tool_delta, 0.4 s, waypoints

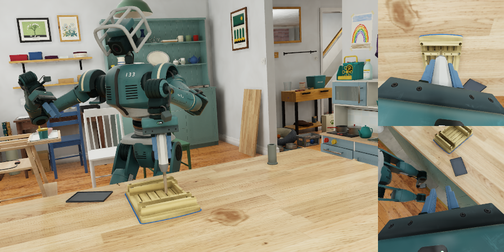R -590 144 1446, 58 77 -26, -23 -15 -96, 24. L -103 256 1036, 0 100 1, -99 0 -12, 30. Base. Camera 447, -1 16 99, 100 8 0

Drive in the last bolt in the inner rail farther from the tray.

R500500500500500500500 L497572504500500500470 B500500500
